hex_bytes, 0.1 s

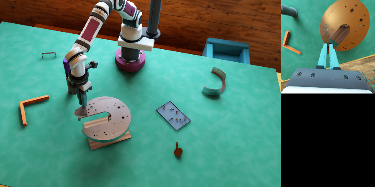R -168 849 630, 0 100 -1, 78 0 -62, 8. Camera 1042, 6 77 63, 100 -7 0

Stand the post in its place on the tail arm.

7E38A77F27F1803721FED
